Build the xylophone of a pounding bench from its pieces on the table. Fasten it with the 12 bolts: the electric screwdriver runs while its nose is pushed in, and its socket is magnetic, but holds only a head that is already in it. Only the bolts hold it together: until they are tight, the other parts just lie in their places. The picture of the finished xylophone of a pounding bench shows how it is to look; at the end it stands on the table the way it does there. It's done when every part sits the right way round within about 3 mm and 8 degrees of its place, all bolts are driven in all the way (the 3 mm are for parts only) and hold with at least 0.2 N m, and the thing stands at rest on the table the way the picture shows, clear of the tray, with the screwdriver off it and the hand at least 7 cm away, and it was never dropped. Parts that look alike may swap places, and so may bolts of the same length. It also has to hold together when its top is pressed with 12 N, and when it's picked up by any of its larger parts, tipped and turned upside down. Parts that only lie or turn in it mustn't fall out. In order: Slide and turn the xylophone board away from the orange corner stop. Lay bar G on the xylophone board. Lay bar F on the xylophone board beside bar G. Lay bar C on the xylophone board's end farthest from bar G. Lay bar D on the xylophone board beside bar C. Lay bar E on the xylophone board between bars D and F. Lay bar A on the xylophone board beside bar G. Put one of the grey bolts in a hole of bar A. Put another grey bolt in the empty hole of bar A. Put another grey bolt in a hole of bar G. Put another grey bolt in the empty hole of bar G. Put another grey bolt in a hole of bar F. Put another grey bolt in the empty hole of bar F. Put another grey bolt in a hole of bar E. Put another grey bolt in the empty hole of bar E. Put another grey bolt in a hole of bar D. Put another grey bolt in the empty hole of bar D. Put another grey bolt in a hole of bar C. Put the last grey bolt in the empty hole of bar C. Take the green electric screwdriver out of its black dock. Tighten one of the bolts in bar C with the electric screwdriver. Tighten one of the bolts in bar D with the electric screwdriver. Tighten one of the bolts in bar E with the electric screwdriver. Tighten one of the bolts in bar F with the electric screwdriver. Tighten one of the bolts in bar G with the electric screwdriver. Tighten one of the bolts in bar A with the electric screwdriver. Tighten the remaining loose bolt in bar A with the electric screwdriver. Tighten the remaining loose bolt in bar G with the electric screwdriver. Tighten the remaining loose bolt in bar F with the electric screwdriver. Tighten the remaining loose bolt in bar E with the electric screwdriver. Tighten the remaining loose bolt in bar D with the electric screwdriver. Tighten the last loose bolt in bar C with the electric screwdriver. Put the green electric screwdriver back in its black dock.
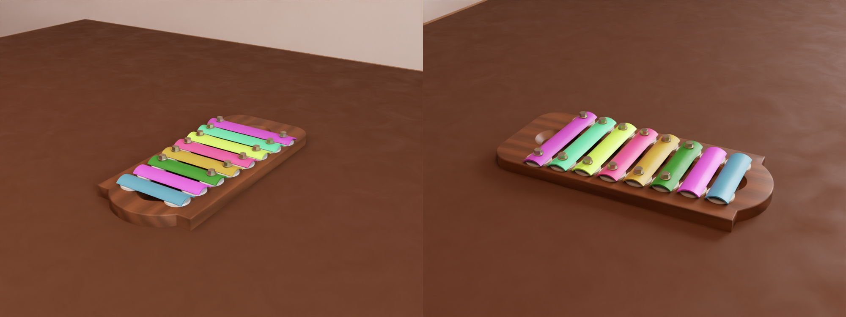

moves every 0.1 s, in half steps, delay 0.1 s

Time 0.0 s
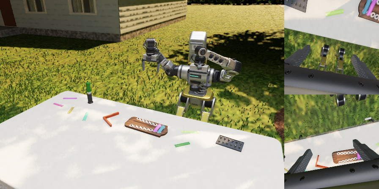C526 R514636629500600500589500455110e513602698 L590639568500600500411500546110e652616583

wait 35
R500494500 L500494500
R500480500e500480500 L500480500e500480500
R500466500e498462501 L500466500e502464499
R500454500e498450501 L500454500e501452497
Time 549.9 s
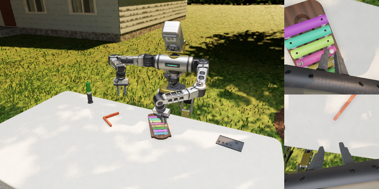C526 R458677615500600499400500507040e437628684 L535706558522593528586496448016e592647564

hold
hold
hold
hold
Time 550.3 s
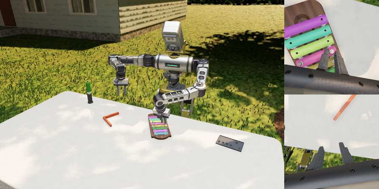C526 R458677615500600499400500507040e437628684 L535706558522593528586496449016e592647564

hold
hold
hold
hold
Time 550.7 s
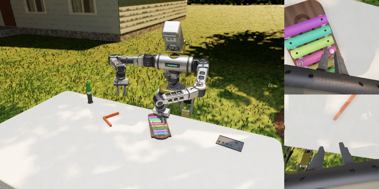C526 R458677615500600499400500507040e437628684 L535706558522593528586496449016e592647564

hold
hold
hold
hold
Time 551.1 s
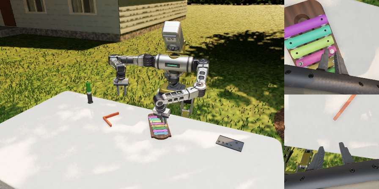C526 R458677615500600499400500507040e437628684 L535706558522593528586496449016e592647564

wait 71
L500496500
L500490500
L501482497
L501474497
L500466500
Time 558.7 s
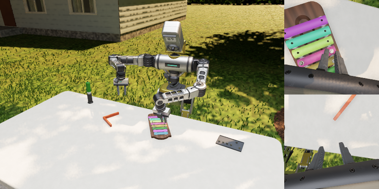C526 R458677615500600499400500507040e437628684 L535703558522593528586496449016e592645564

L499468503
L499482503
L500496500
hold
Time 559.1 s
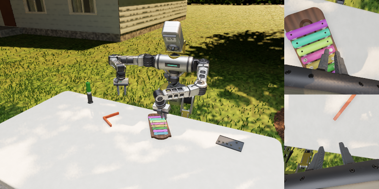C526 R458677615500600499400500507040e437628684 L535697558522593528586496449016e592643563

hold
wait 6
B500500498
R498500505500502500500 L494500502500502500500 B501500492
R494500513500504500500 L486500503500504500500 B501500484
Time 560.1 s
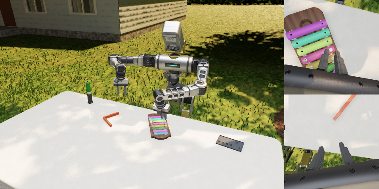C526 R458677615500600499400500507040e437628686 L534698558522593528585496448016e591643563

R489500522500506500500 L479500507500506500500 B502500475
R488500529500506500500 L474500511500506500500 B502500466
R490500531500506500500 L472500511500508500500 B503500458
R490500529500508500500 L474500511500508500500 B503500451
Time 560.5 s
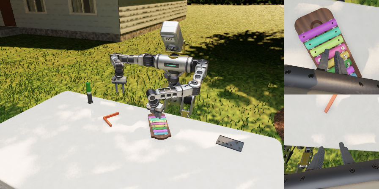C526 R452677629500600499402500520040e442628704 L520698563525593526578496437016e574642563

R492500527500508500500 L477498512498506501500 B504500444
R495500526500506500500 L478498513498506501500 B504500438
R497500525500506500500 L480500513500506500500 B505499433
R499500523 L484500512500506500500 B505499428
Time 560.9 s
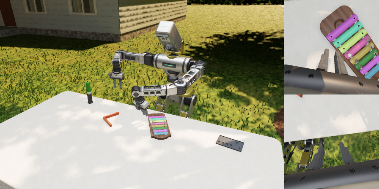C526 R446677655499600499409500542040e454627731 L497698575530593519561496421016e549642566

R499500518500504500500 L486500511 B505500425
R501500516500504500500 L491500511500504500500 B505500422
R503500511500504500500 L494500509 B506500420
R501502508 L495500506500502500500 B506500419
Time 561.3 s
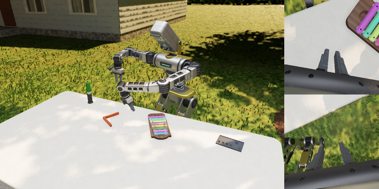C526 R447677686499600499424500565040e475627756 L475698594535593510538496408016e523641574

R501500506 L496500505 B506499420
B505499421
R498500499 L500500500 B505500423
R498500495 L503500495 B505500426
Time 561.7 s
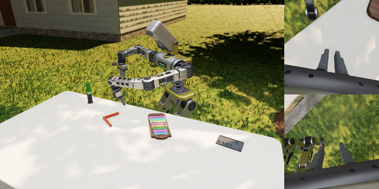C526 R455677713499600499442500582040e499627774 L459698618536593501514496401016e501641586

R496500489501498498500 L502500490501498503500 B505500430
R493500489501496498500 L502500490502496501500 B505500435
R491500487500496500500 L504500487500496500500 B504500440
R489500487500496500500 L504500483500496500500 B504499446
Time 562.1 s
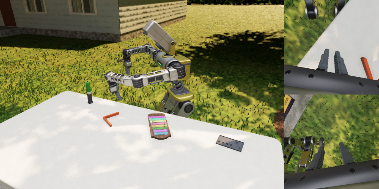C526 R466677734499600499461500592040e519627783 L450698640535593494492496400016e486641596

R487500485500496500500 L504500480500494500500 B503499453
R485500481500494500500 L504500478500494500500 B503500461
R483500478502494500500 L503500474500494500500 B502500469
R480500476502494500500 L503500472500492500500 B502500478
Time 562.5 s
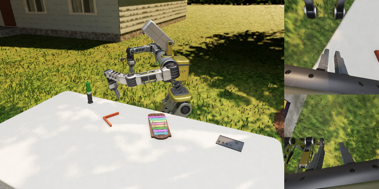C526 R471677741499600499468500595040e527628786 L448697648534594491485496401016e477642600

R480500476500492500500 L502500472500492500500 B501500486
R479498477500492500500 L504500470500494500500
R483498481500494500500 L503500474500494500500 B495500494
L501500490 B485500485
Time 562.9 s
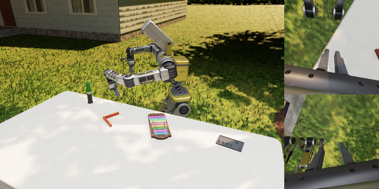C526 R469677739499600500467500594040e524628786 L448697646534594491486496401016e476642596

R510500510500502502500 L501500512500502500500 B475501473
R523500523498506502500 L501498530500508500500 B465501463
R526500526498508500500 L500498534500508500500 B456502454
R527500525500508500500 L501498534500508500500 B449502446
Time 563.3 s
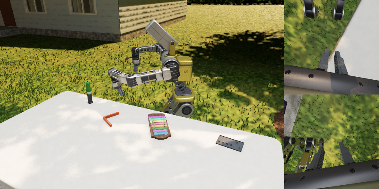C526 R491677749499600499478500597040e558628789 L459698659534593488475496403016e485642610

R527498522500508500500 L504498532500508502500 B443503440
R524498518500506500500 L505500528500506502500 B439504435
R522500513500506500500 L505500521500506500500 B436504431
R516500509 L503500516500504500500 B434504429
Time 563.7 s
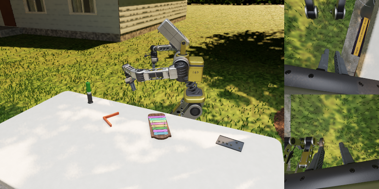C526 R542677763499600499502501600040e618627784 L489698683530593480453496412016e506642631

R512500507502502499500 L503500512 B433505429
L502498506501502502500 B435505431
R497498497 L499500496 B439504435
R489500496 L494502492500498500500 B444503440
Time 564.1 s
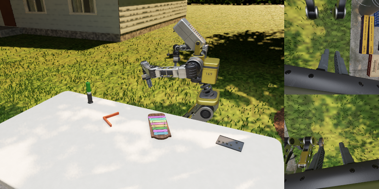C526 R596677763499600500525500597040e673627766 L526697698523594474433496426016e531641643

R485500497500498500500 L491502487 B450502446
R479500496500494500500 L490500483502494499500 B457502454
R471500495500492500500 L485500479502492499500 B465502463
R464500493499492498500 L480502475499492498500 B475501473
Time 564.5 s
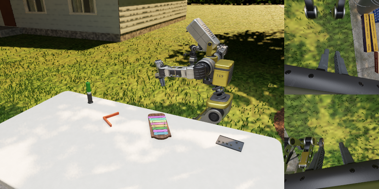C526 R629677755499600501537500593040e703627751 L552697699520594471425496435016e545642642

R462500495499492498500 L479502473499492498500 B485500483
R460502497500492500500 L477502472500492500500 B494500495
R458502494500492500500 L476500468500490500500 B497500508
R454500492500490500500 L475500464500488500500 B494499521
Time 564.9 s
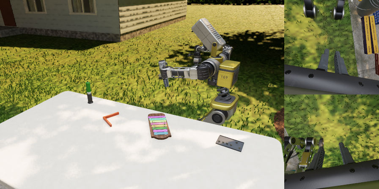C526 R630677750499600500535500594040e700629751 L554697693521594472426496433016e543642635

R453500490500488500500 L479500461500488500500 B489499534
R454498486500488500500 L481500460500490500500 B484499546
R454498485500488500500e451496513 L479500458499490498500 B481499556
R460500485501490502500 L485500460499490498500 B478499564
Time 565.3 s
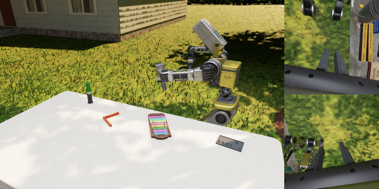C526 R611677742499600500515500599040e678629757 L548698670526594476441496419016e545643607

R468500483501492502500 L491500466500492500500 B477499570
R475500485500494500500 L494500474500494500500 B476499573
R484500492500496500500 L496498484500494500500 B476498573
B477498571
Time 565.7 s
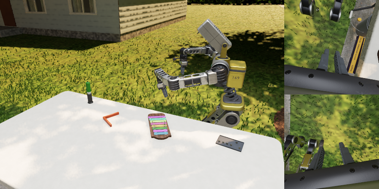C526 R590677721499600500488500599040e652629754 L550698635532593484466496406016e562643573

R503500503 L501500504500502500500 B479499565
R508500508500502500500 L501502512500504500500 B481499558
R517500515500506500500 L500500520500506500500 B484499548
R523500523500508500500 L498498531498508500500 B488500536
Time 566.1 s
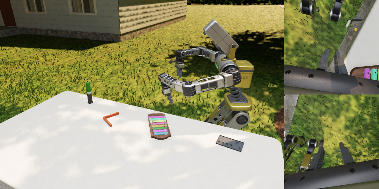C526 R583677705499600500469500595040e639629749 L559698613534594491483497401016e581643556

R527500529500508500500 L496500537498508500500 B493500523
R529500534500510500500 L495502542500510500500 B497500510
R530502534500512500500 L497500544500510500500
R526502527500510500500 L500500536500510500500
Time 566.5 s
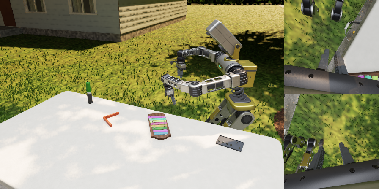C526 R588677707499600500472500596040e646628751 L561697616534593490481496402016e584642562

R517500515 L499500520
R506500508500502500500 L498500508500502500500
R502500502
R502500500
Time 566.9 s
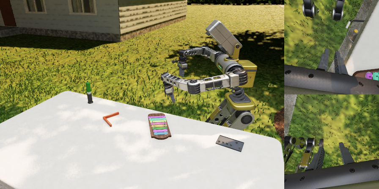C526 R590677710499600500475500597040e649628751 L561697619534593489478496402016e584642566

L500500500
hold
hold
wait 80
L504500494502502500500
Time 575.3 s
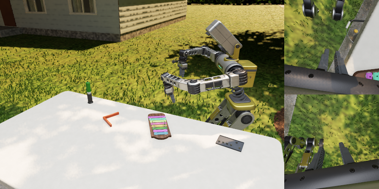C526 R590677710499600500475500597040e649628751 L561697619534593489478496402016e584642566

L511502485506506500500
L526502464512516497500
L541502444520526495500
L552502429526530494500
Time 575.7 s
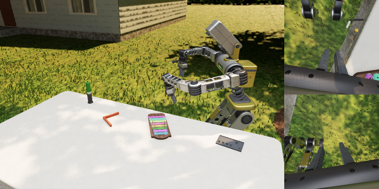C526 R590677710499600500475500597040e649628751 L565698613534594492470503405016e585644553

L558502422528534496500
L559502420530536496500
L560502422530536496500
L559506418530536498500
